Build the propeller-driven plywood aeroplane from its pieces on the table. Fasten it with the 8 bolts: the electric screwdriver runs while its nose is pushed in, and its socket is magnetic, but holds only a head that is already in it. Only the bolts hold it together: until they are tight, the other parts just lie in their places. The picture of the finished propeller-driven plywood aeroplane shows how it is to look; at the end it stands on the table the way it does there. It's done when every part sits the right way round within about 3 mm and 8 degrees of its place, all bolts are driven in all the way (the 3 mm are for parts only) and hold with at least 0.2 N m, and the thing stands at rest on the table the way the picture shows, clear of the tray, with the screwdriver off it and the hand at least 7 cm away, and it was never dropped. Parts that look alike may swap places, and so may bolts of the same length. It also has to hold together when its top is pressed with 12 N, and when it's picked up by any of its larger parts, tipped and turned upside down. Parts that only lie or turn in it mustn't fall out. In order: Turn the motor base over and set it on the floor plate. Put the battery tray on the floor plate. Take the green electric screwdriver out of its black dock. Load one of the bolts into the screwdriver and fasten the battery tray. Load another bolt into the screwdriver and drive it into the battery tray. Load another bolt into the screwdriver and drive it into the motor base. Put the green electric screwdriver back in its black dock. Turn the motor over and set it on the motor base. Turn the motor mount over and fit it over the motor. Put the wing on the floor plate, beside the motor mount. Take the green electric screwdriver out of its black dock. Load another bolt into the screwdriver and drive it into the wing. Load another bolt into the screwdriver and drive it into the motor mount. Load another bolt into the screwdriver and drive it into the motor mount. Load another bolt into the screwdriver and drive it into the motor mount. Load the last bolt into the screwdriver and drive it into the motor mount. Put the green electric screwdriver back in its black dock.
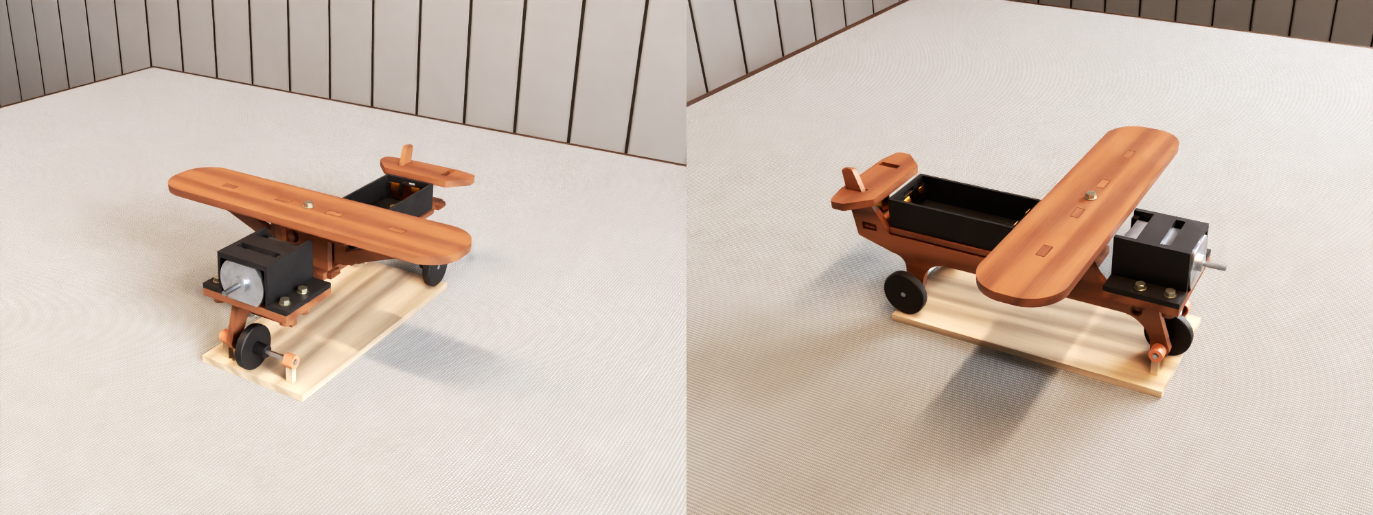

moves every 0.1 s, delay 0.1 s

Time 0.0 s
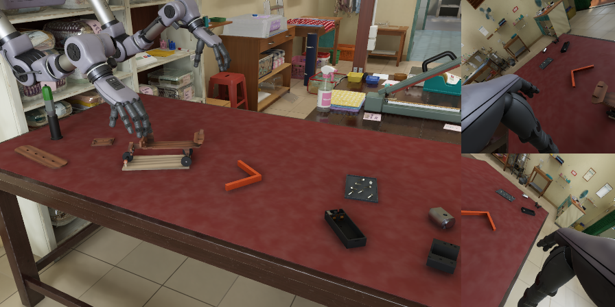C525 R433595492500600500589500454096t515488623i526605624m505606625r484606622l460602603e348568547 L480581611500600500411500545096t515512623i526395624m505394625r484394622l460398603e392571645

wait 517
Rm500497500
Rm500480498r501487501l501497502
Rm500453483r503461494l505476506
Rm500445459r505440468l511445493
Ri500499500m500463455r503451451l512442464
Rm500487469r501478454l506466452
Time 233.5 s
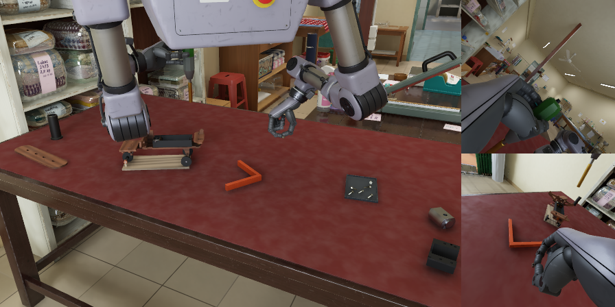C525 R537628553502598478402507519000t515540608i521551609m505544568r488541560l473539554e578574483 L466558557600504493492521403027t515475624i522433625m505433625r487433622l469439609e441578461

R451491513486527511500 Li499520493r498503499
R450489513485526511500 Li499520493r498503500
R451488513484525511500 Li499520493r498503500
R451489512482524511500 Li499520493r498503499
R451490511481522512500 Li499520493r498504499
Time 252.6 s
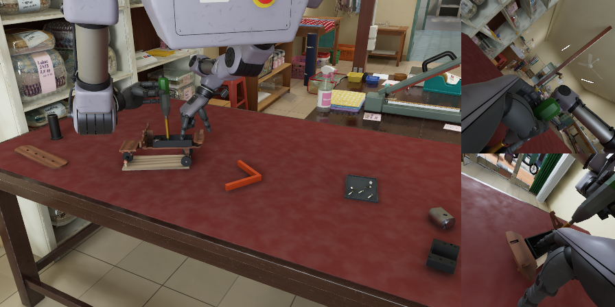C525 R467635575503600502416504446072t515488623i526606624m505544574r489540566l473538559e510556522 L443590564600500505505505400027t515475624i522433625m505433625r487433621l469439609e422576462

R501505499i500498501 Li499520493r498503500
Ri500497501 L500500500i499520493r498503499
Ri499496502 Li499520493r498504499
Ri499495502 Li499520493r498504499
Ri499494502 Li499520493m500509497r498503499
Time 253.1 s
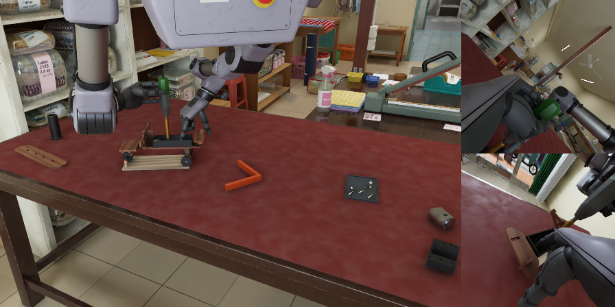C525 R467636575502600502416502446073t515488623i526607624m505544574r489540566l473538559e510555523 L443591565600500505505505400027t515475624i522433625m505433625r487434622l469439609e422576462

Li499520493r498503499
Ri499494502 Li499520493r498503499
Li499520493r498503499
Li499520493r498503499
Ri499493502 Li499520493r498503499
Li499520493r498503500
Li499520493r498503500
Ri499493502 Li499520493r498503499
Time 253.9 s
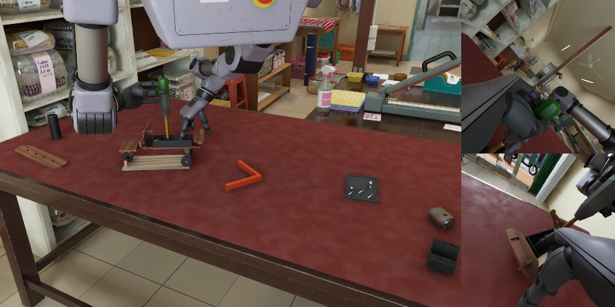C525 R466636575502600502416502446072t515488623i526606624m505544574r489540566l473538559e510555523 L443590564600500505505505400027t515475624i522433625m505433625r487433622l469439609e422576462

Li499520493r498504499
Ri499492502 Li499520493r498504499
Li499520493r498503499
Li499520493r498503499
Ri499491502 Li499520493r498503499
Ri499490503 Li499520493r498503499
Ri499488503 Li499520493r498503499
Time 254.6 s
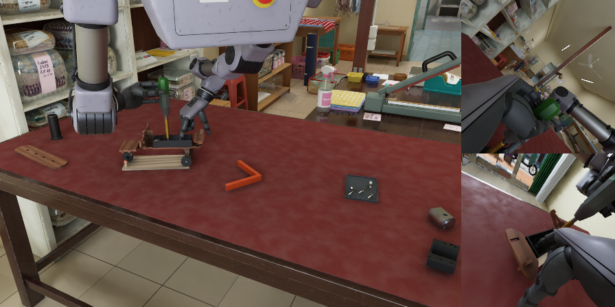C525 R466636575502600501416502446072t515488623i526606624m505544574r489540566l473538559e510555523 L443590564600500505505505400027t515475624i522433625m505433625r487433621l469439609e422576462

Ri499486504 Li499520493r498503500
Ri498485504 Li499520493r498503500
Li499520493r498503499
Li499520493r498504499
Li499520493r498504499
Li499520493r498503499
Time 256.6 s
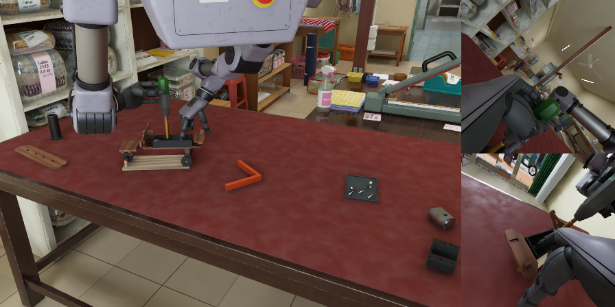C525 R466636575501600501416502446071t515488623i526603625m505544574r489540566l473538559e510555523 L443590564600500505505505400027t515475624i522433625m505433625r487433621l469439609e422576462

Li499520493r498503499
Li499520493r498504499
Li499520493r498504499
L501501499i499520493r498503499
L501502498i499520493r498503499
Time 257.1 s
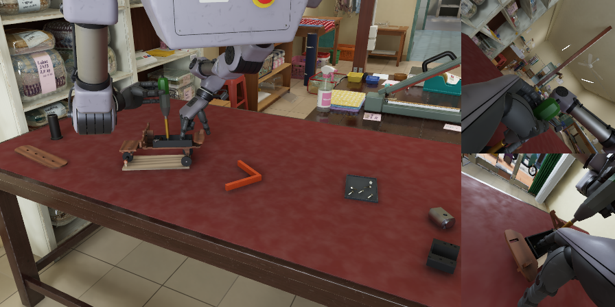C525 R466636575501600501416502446071t515488623i526603625m505544574r489540566l473538559e510555523 L443590564600500505505505400027t515475624i522433625m505433625r487433622l469439609e422576462

L501502499i499520493r498503499
L501502500i499520493r498503499
L501502500i499520493r498503499
L501502500i499520493r498503500
L500501500i499520493r498503500
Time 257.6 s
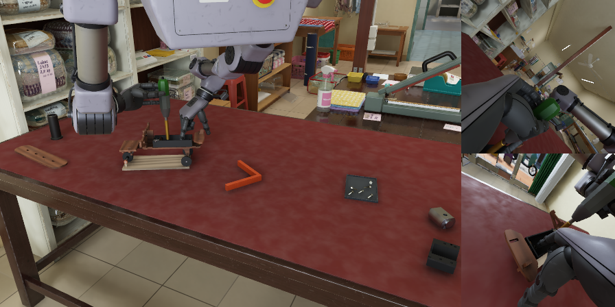C525 R466636575501600501416502446071t515488623i526603625m505544574r489540566l473538559e510555523 L443592564600500505505505400027t515475624i522433625m505433625r487433621l469439609e422576462

Li499520493r498503499
Li499520493r498504499
L501500500i499520493r498504499
Li499520493r498503499
Li499520493r498503499
Li499520493r498503499
Li499520493r498503499
Li499520493r498503499
L501501500i499520493r498503500
L501503500i499520493r498503500
L501505500i499520493r498503499
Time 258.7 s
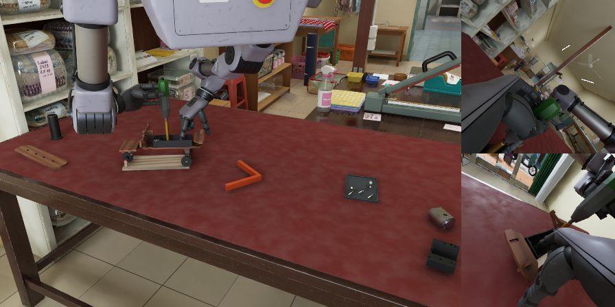C525 R466636575501600501416502446071t515488623i526603625m505544574r489540566l473538559e510555523 L443593564600500505505505400027t515475624i522433625m505433625r487433622l469439609e422576463

L500505501i499520493r498504499
L500505501i499520493r498504499
L501505500i499520493r498503499
L501507499t504468489i499520493r498503499
Li499520493r498503499
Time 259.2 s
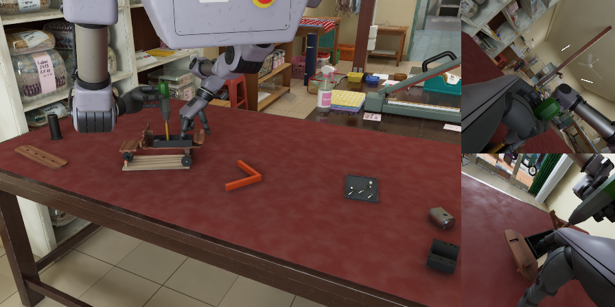C525 R466636575501600501416502445071t515488623i526603625m505544574r489540566l473538559e510555523 L443595564600500505505506400027t516475624i522433625m505433625r487434621l469439609e422575464

Li499520493r498503500
Li499520493r498502500
L501505498i499520493r498503499
Li499520493r498503499
Li499520493r498503499
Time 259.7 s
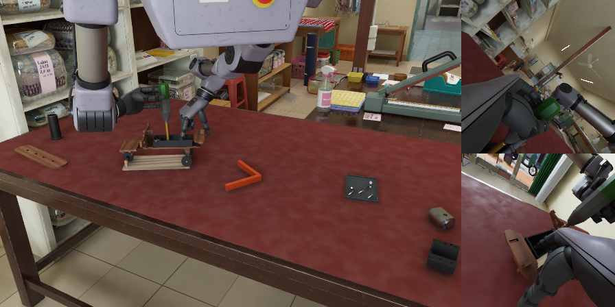C525 R466636575501600501416502445070t515488623i526602625m505544574r489540566l473538559e510555523 L443595564600499505505506400027t516475624i522433625m505433625r487434621l469439609e422575464

L500504498i499520493r498503500
L500505498i499520493r498503500
Lt503468489i499520493r498503499
Li499520493r498504499
L501505498i499520493r498503499
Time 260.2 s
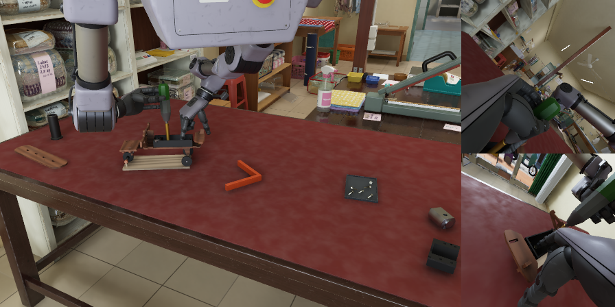C525 R466636575501600501416502445070t515488623i526602625m505544574r489540566l473538559e510555523 L443596564600499505505506400027t516475625i522433625m505433625r488434622l469439609e421575464

Lt502468488i499520493r498503499
Li499520493r498503499
L500505498i499520493r498503499
Li499520493r498503499
Li499520493r498503500
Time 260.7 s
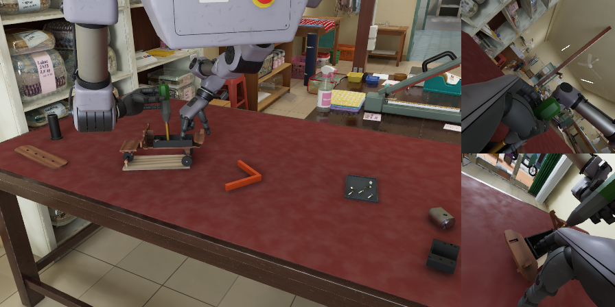C525 R466636575501600501416502445070t515488623i526602625m505544574r489540566l473538559e510555523 L443596564600499505505506400027t516475624i522433625m505433625r487434621l469439609e421575464

L500505498i499520493r498503500
Li499520493r498503499
L501505498i499520493r498504499
L501505498i499520493r498504499
Li499520493r498503499
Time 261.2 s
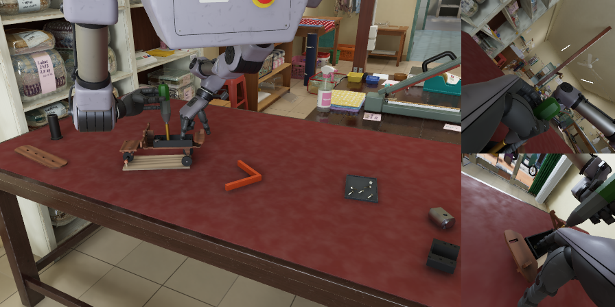C525 R466636575501600501416502445070t515488623i526602625m505544574r489540566l473538559e510555523 L443596564600499505505506400027t516475624i522433625m505433625r488434622l469439609e421575464

L500506498i499520493r498503499
Lt501468489i499520493r498503499
Li499520493r498503499
Li499520493r498503499
Li499520493r498503500
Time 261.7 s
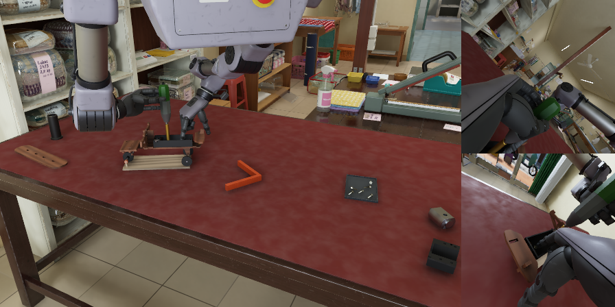C525 R466636575501600501416502445070t515488623i526602625m505544574r489540566l473538559e510555523 L443597564600499505505506400027t516475624i522433625m505433625r487434621l469439609e421575465

Li499520493r498502500
Li499520493r498503499
L500505498i499520493r498504499
Li499520493r498503499
L501505498i499520493r498503499
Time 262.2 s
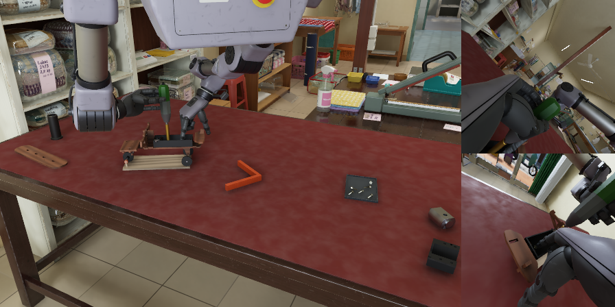C525 R466636575501600501416502445070t515488623i526602625m505544574r489540566l473538559e510555523 L443597564600499505505506400027t516475625i522433625m505433625r488434621l469439609e421575465

L501505498i499520493r498503499
Li499520493r498503499
L500505498i499520493r498502500
Li499520493r498502500
Ri499489502 L500505498t500466488i499522493m500511497r500504499l500502500
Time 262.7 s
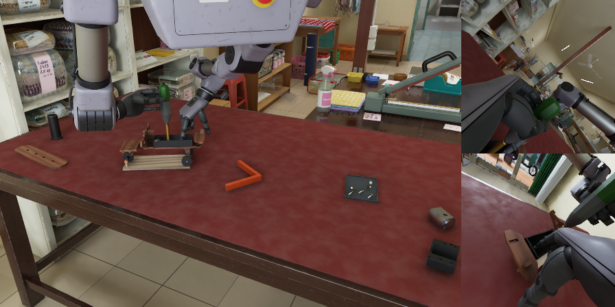C525 R466636575501600501416502445070t515488623i525601626m505544574r489540566l473538559e510555523 L443597564600499505505506400025t516474624i522435625m505435624r488434621l469439609e421575465

Lt500465487m500509498
L500505498m500511496l500502499
Lm500511496l500502499
Lr500504499l499502500
Ll499500500
Ll498500500
Lr500505499l499501500
hold
Ll499501500
Lr500505498l499501500
Ll499501500
Ll499501500
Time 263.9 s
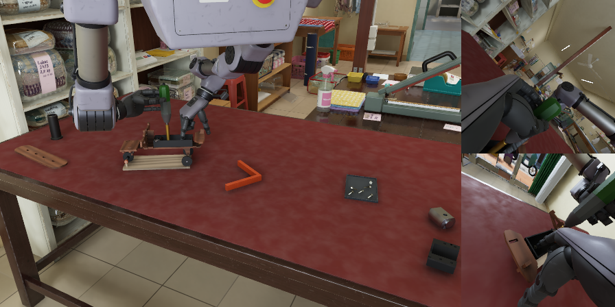C525 R466636575501600501416502445070t515488623i525601626m505544574r489540566l473538559e510555523 L443597565600499505505506400025t515475625i522435626m505435625r488435622l470442609e421575465

Ll499501500
Ll498501500
Lm500510496l498501500
Ll498500500
L500504498l498500500
L500501498l498501500
L500499498l498501500
L500498498l498501500
L500497499l498501500
L500496499l498501500
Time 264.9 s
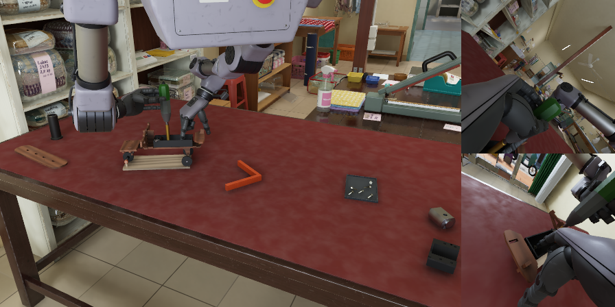C525 R466636575501600501416501446070t515488623i525601626m505544574r489540566l473538559e510555523 L443596564600500505505505400025t514475625i522435626m505435625r488435622l470442609e421575464

L500494500t502466487l498501500
L500491500i499521492l498501500
L500490500t503465487l498501500
L501491499t505465487l498502499
L501493500l498502499
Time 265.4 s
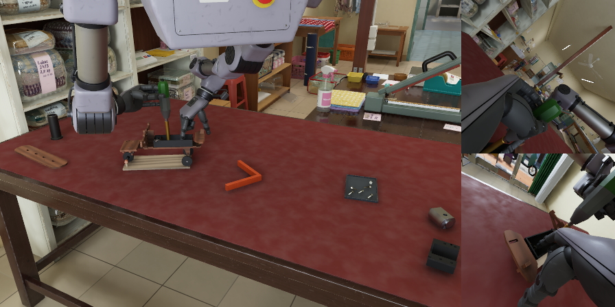C525 R466636575501600501416502446070t515488623i525601626m505544574r489540566l473538559e510555523 L443592564600500505505505400025t513475625i522436625m505435625r488434622l469441609e422576462

L501494500l498503499
L501496500l498501500
Ll498501500
Lt505465487l497501500
Ll498501500
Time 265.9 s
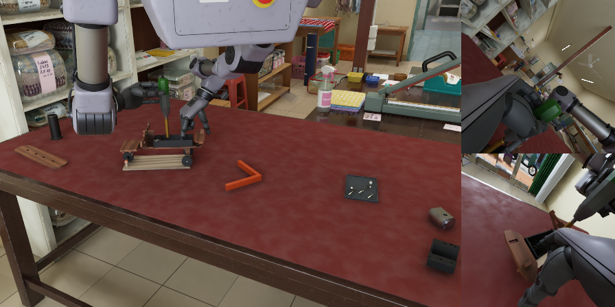C525 R466636575501600501416502446070t515488623i525601626m505544574r489540566l473538559e510555523 L443591564600500505505505400025t513475625i522436625m505435625r488434622l469441609e422576462

Ll497501500
Lt506465487l497501500
Ll497501500
Lm500509497l497501500
Ll497501500
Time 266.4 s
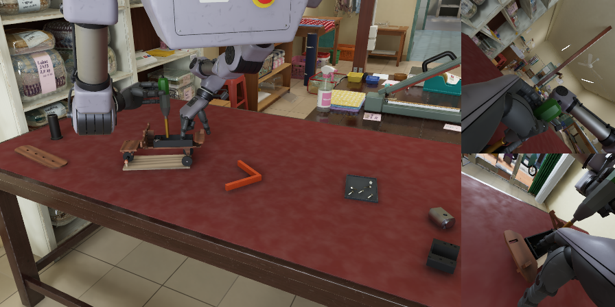C525 R466636575501600501416502446070t515488623i525601626m505544574r489540566l473538559e510555523 L443591564600500505505505400025t514475625i522436625m505435625r488434622l469441609e422576462

Ll497501500
Ll497501500
Ll497501500
Ll497501500
Ll497501500
Lt506464487l497501500
Ll497501500
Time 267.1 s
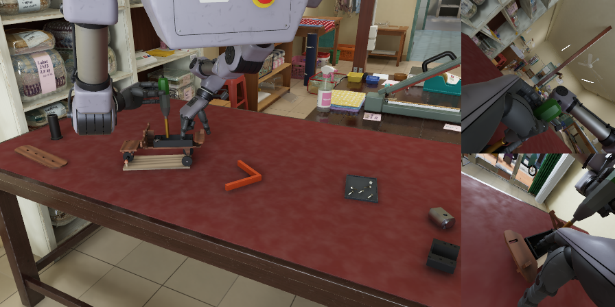C525 R466636575501600501416502446070t515488623i525601626m505544574r489540566l473538559e510555523 L443591564600500505505505400025t514475625i522436625m505435625r488434622l469441609e422576462

Ll497501500
Ll497501500
Ll497501500
Ll497501500
Ll497501500
Ll497501500
Ll497501500
Ll497501500
Ll497501500
Ll497501500
Lt506464487l497501500
Ll497501500
Ll497501500
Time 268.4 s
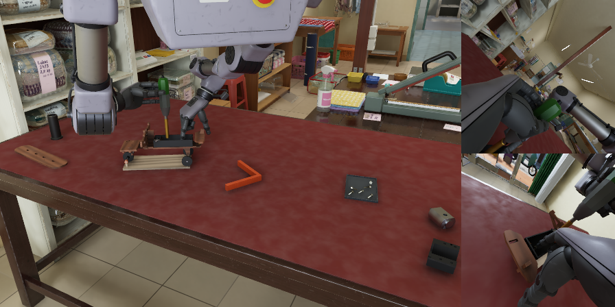C525 R466636575501600501416501446070t515488623i525601626m505544574r489540566l473538559e510555523 L443591564600500505505505400025t515475625i522436625m505435625r488435621l470441609e422576462

Ll497500500
Ll497500500
Lt505464486
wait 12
Lr500504498
hold
Lr500504499
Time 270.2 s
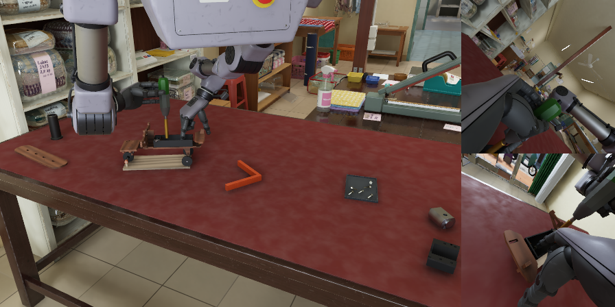C525 R466636575501600501416501446070t515488623i525601626m505544574r489540566l473538559e510555523 L443591564600500505505505400025t515475625i522436625m505435625r488435621l469441609e422576462

Lr500503499l498500500
Lr500503499l498500500
Lr500504499
Lr500504499
Lr500504499
Lr500504499
Lr500504499
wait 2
Lr500504498
hold
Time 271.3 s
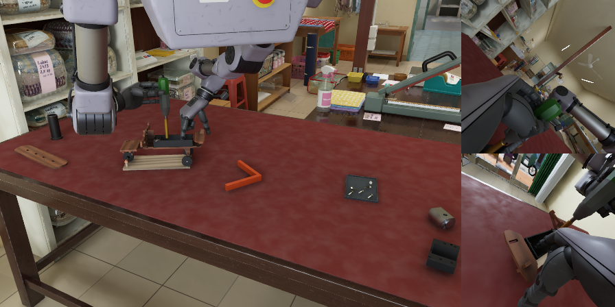C525 R466636575501600501416501446070t515488623i525601626m505544574r489540566l473538559e510555523 L443591564600500505505505400025t515475625i522436625m505435625r488435621l469441609e422576462

Lr500504499
Lr500503499
Lr500503499
Lr500504499
Lr500504499
Lr500504499
Lr500504499
Lr500504499
Lr500504499
Lr500504499
Lt506464486r500504499
Lr500504499
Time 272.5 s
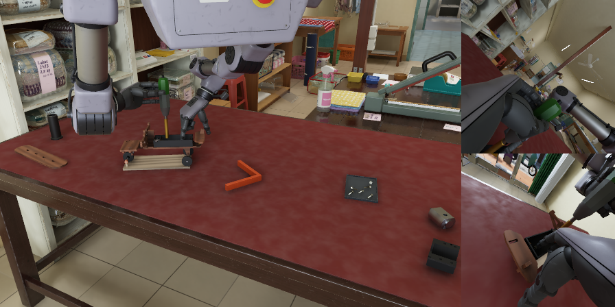C525 R466636575501600501416501446070t515488623i525601626m505544574r489540566l473538559e510555523 L443591564600500505505505400025t515475625i522436625m505435625r488435621l469441609e422576462

Lr500504498
Lr500504499
Lr500504499
Lr500503499
Lr500504499
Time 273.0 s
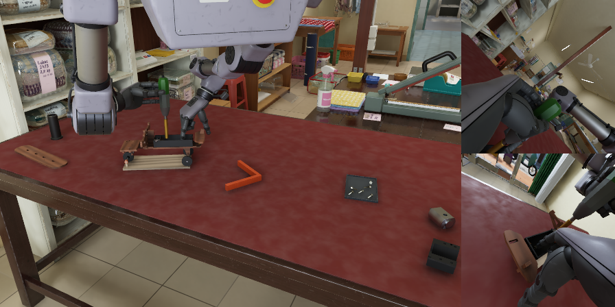C525 R466636575501600501416501446070t515488623i525601626m505544574r489540566l473538559e510555523 L443591564600500505505505400025t516475625i522436626m505435625r488435621l469441609e422576462

Lr500504499
Lr500504499
R502497500501500498500 L501496500t505464486r500504499
R501485500500500499500 L501488500r500504499
R501474500501500500500t500503501i500498501 L501479500r500504499
R501468501t500506501i501506499 L502469500r500504498
R507469505504499501500t500509501i501507498 L508465498502501500500r500504498
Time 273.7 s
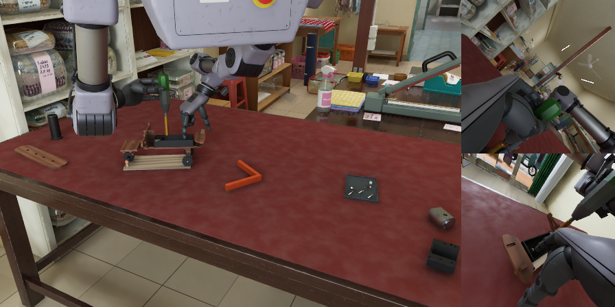C525 R467629575501600502416502446065t515490624i525595627m505544574r489540566l473538559e510559518 L443585564600500505505505400025t516475625i522436626m505435625r488435621l469441609e422576460

R517473510509499502500t500510500i501506498 L519466496504503501500r500504499
R529475515514498503500t500510498 L529468493506505501500r500503499
R536475518518498504500t500510493 L534469491507505501500r500503499
R541472521520497505500t500510489 L535469491507506501500r500504499
R543472521520496505500t500510487 L533470492507506501500r500504499
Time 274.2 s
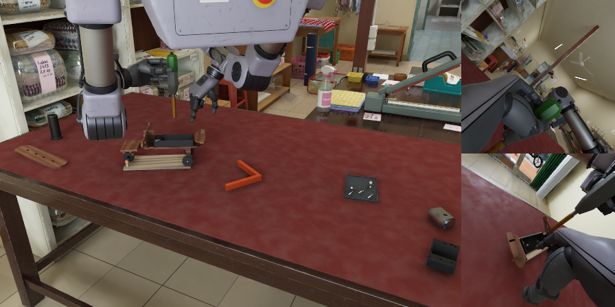C525 R477616581496598520417508445051t515505622i525598627m505544574r489540566l473538559e515566511 L453570561600502500499512401025t516475625i522436626m505435625r488435621l469441609e430578459

R544474518520495504500t500510491 L528474493506505501500r500504499
R546478512519494503500t500510495 L521480494505503500500r500504499
R546486503516493501500t500510498 L511489496503502500500r500504499
R547492496515490499500t500510499 L504495498r500504499
R548498489513488497500t500510500 Lr500504499
